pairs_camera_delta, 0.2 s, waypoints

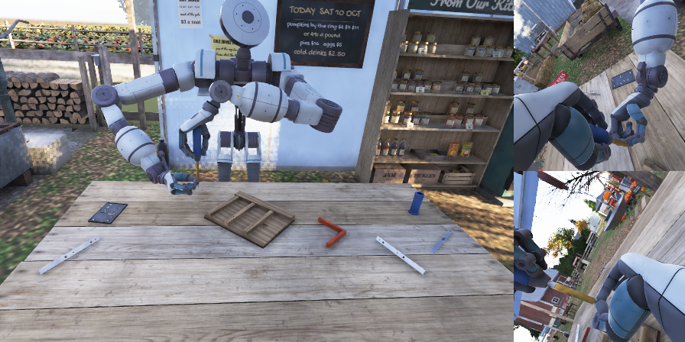R -238 53 1231, 100 1 -10, -9 53 -85, 0, tips 24 50 133, 28 65 136, 9 55 82. L -237 -72 1168, 6 94 33, 95 -15 25, 22, tips 22 -30 153, 34 -73 154, 10 -72 155. Base. Camera 750, 5 -90 -43

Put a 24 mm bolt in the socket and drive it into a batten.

R: position x=+0 y=-1 z=+0 thumb thumb_x=+1 thumb_y=+3 thumb_z=-1 index index_x=+1 index_y=-3 index_z=-1 middle middle_x=+0 middle_y=+0 middle_z=+0 | L: position x=+0 y=+1 z=+0 rotation rx=-0.1 ry=-0.1 rz=+0.2 grip=-14 thumb thumb_x=+2 thumb_y=-26 thumb_z=-8 index index_x=-3 index_y=+14 index_z=-5 middle middle_x=-1 middle_y=+11 middle_z=-5 | base forward=+1 left=+0 turn_left=+0.0
